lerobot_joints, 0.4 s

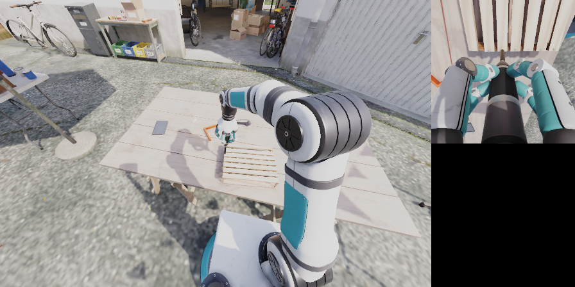R joints -29 23 99 1 59 -105, 526 262 983, -2 0 -100, -68 73 1, 28, tips 0 -23 145, 22 -8 145, 13 18 145, -13 17 144, -21 -7 145. Torso joints 637. Base. Head 13 51. Camera 16 205 1577, 61 14 -78, 22 -97 0
{"j1.pos": -29.0, "j2.pos": 22.8, "j3.pos": 98.8, "j4.pos": 0.9, "j5.pos": 59.2, "j6.pos": -104.6, "grip.pos": 18, "thumb_x.pos": 0.0, "thumb_y.pos": -22.7, "thumb_z.pos": 145.0, "index_x.pos": 21.5, "index_y.pos": -7.5, "index_z.pos": 145.1, "middle_x.pos": 12.9, "middle_y.pos": 17.9, "middle_z.pos": 144.7, "ring_x.pos": -13.4, "ring_y.pos": 17.2, "ring_z.pos": 143.9, "little_x.pos": -21.0, "little_y.pos": -7.1, "little_z.pos": 144.5, "t1.pos": 637.2, "forward.pos": 0.0, "left.pos": 0.0, "turn_left.pos": 0.0, "pan.pos": 12.9, "tilt.pos": 51.2}

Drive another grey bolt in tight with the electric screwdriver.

{"j1.pos": -29.2, "j2.pos": 22.0, "j3.pos": 99.0, "j4.pos": 0.7, "j5.pos": 59.4, "j6.pos": -104.2, "grip.pos": 9, "thumb_x.pos": -3.0, "thumb_y.pos": 6.3, "thumb_z.pos": 126.0, "index_x.pos": -15.4, "index_y.pos": 3.7, "index_z.pos": 115.1, "middle_x.pos": -7.2, "middle_y.pos": -13.2, "middle_z.pos": 116.8, "ring_x.pos": 8.8, "ring_y.pos": -14.5, "ring_z.pos": 113.0, "little_x.pos": 17.0, "little_y.pos": 4.8, "little_z.pos": 114.5, "t1.pos": 637.2, "forward.pos": 0.0, "left.pos": 0.0, "turn_left.pos": 0.0, "pan.pos": 12.8, "tilt.pos": 51.2}
